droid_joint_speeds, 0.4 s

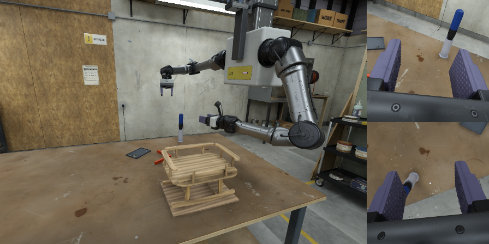R joints 31 82 -41 119 97 -67 135, 399 -375 400, 11 40 -91, 96 -26 0, 60. L joints 5 34 -67 121 -61 -2 -102, 257 -43 288, 37 -93 0, -93 -37 0, 60. Torso joints 541. Base. Camera 734 830 519, -35 -90 -25, -93 36 3

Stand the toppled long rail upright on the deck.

[0.00, 0.00, 0.00, -0.01, 0.00, 0.00, -0.01, 0.36, 0.01, -0.01, -0.01, -0.01, 0.00, 0.00, 0.00, 0.36, 0.000, 0.002, 0.183, 0.076]
